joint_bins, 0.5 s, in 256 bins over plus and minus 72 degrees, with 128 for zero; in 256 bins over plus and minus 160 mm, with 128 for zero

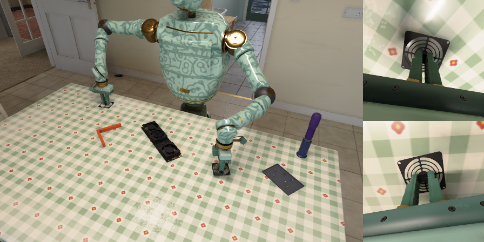R joints 58 91 -91 114 87 -61 35, 296 -470 15, 0 0 -100, 18 -98 0, 17. L joints 52 44 -50 79 92 -105 -5, 525 345 24, 0 0 -100, 89 45 0, 7. Torso joints 304. Base. Camera 1301 505 821, -74 -34 -58, -42 91 1

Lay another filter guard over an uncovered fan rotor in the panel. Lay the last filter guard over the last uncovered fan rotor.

128 128 128 128 128 128 128 28 139 125 123 144 143 108 132 0 128 128 128 128
